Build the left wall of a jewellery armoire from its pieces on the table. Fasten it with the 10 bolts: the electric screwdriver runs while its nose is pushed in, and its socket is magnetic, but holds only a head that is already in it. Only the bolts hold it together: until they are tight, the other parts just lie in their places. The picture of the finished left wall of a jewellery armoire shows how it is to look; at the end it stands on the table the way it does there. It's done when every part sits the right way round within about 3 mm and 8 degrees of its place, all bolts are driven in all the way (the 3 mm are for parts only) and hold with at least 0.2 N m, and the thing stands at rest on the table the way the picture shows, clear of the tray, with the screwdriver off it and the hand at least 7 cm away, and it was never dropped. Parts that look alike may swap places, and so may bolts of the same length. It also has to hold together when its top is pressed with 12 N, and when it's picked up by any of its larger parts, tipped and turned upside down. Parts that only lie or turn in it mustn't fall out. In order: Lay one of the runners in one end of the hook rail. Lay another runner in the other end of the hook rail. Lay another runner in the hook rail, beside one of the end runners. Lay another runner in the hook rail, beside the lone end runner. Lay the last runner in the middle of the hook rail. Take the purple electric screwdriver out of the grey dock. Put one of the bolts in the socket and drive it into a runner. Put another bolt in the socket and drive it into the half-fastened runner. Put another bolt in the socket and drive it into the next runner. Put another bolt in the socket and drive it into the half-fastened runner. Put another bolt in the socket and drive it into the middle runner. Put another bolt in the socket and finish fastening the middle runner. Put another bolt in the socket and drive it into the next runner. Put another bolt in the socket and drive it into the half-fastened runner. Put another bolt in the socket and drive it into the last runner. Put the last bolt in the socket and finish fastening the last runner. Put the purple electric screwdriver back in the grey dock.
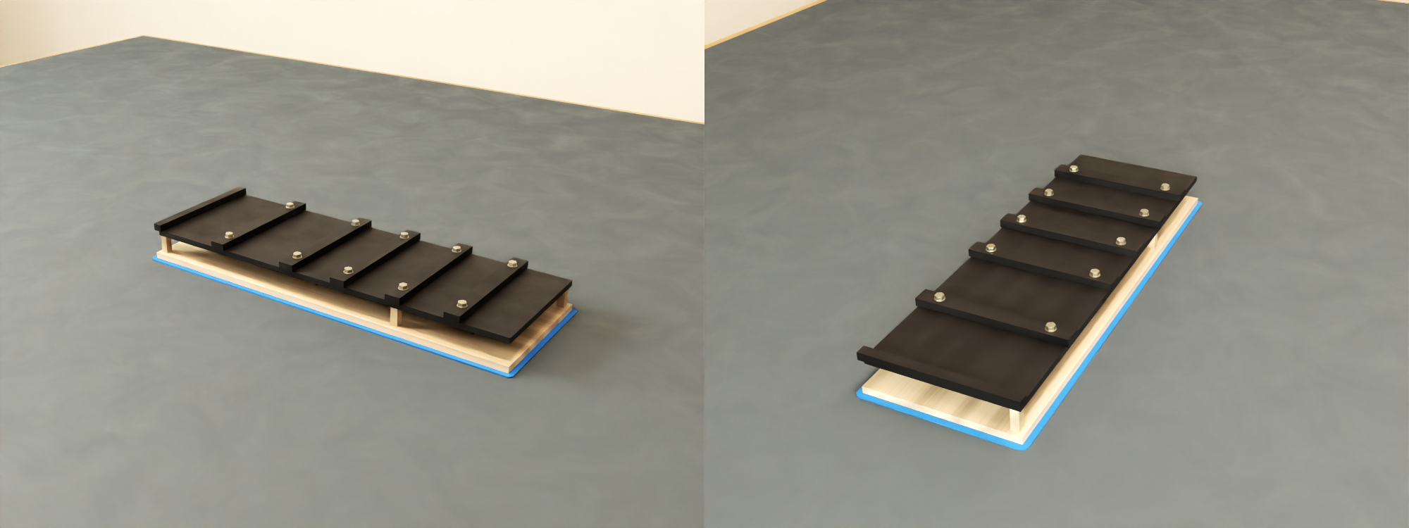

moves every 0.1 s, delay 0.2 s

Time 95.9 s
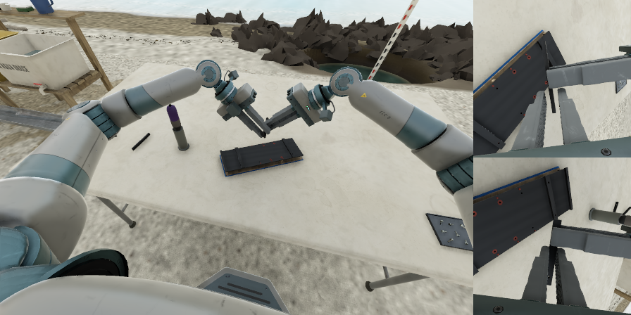C550 R527610381431571515431429516011e626578306 L527610373569571484569430484027e405579349 E514550

L496493500e498494501
L490486502
L479476504
L468470504499498501500
L456469501495494504500
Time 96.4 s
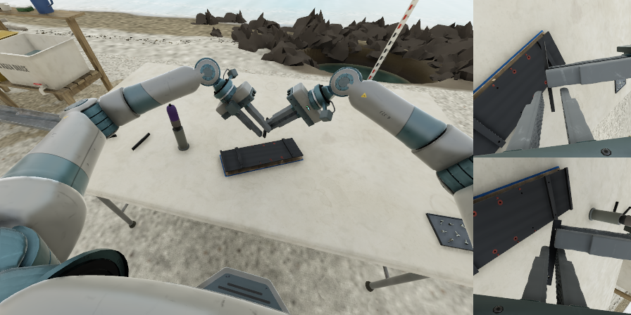C550 R527610381431571515431429516011e626578306 L526609374569571484569430484026e403577349 E514550

R499499498500500499500 L448475497490489507500
R498501497501498495500 L441486490485483510500e460479481
R495504494502496490500 L438496485482478512500
R491509490503492482500 L438501481481474514500
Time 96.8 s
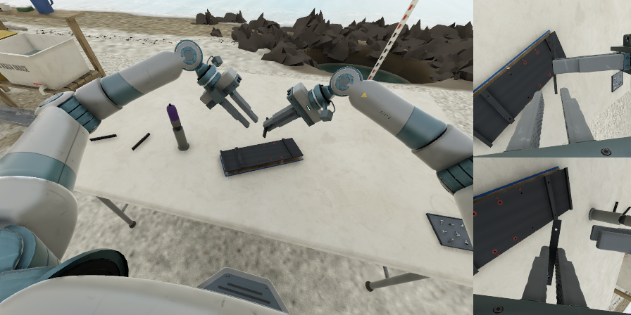C550 R527609381431571515431430516011e626578306 L512599375567573485572431492026e394571346 E514550

R488514487503488475500 L440504479480473514500
R486517486503485470500 L442503479481472514500
R487517485501484468500 L441503479481472514500
R487516484500483468500 L440503479482471514500
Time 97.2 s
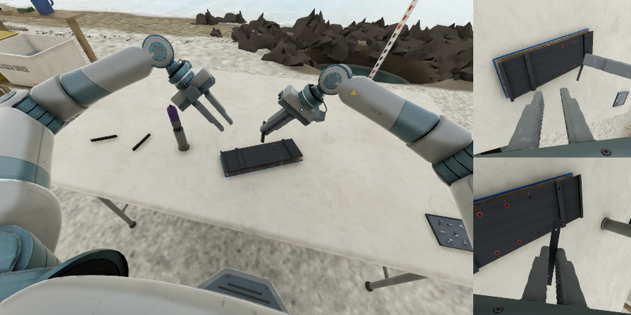C550 R525613379444582512419442508011e622573311 L491599369560579487579445528026e378566337 E514550

R488516484499482469500 L438504479483470514500
R489518484498483471500 L439505482484469514500
R490521486497485475500 L440505485485469514500
R493524490497490483500 L441507490485468514500
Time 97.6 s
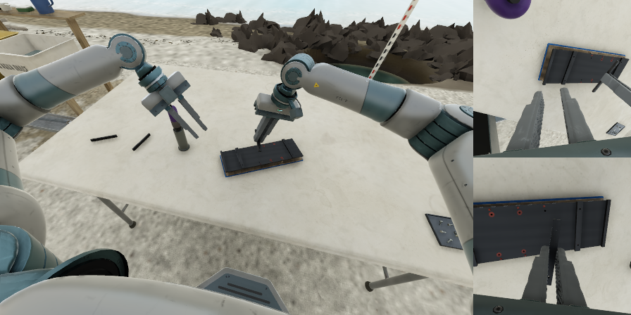C550 R520620374476597505403477489011e606562322 L470601362551585489569468565026e365561325 E514550

R496524494498494490500 L440509496486467514500
R499520496 L440511504487466514500
R500514497 L441512512488465514500
L443515520489465513500
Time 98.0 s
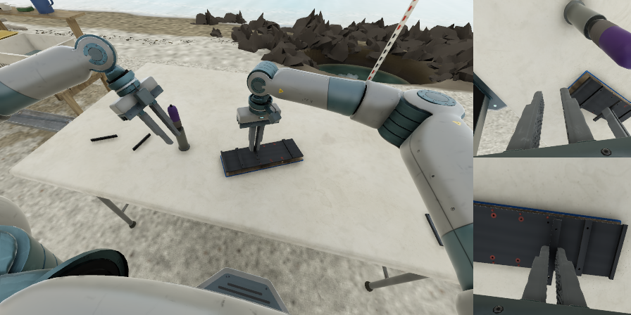C550 R518627371498600500403499476011e592559328 L452603359542590491545488588026e356557313 E514550

L446517525491466512500e496497494
R500500499 L449519529492467512500
L450519533493467512500
L451519536494467512500
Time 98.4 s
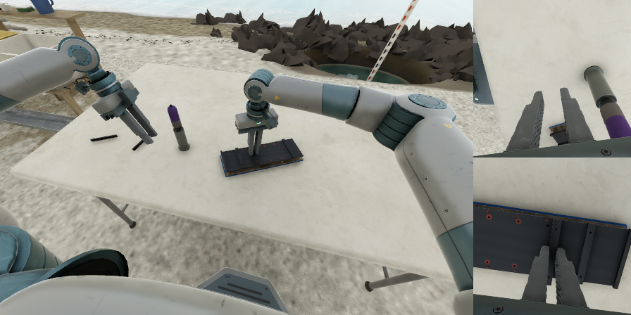C550 R517631370501600500403501474011e591561328 L429609364530595493500508600026e352556306 E514550

L452519538495467511500
L453517539497466511500
L453516538498466511500
L453516536499467511500
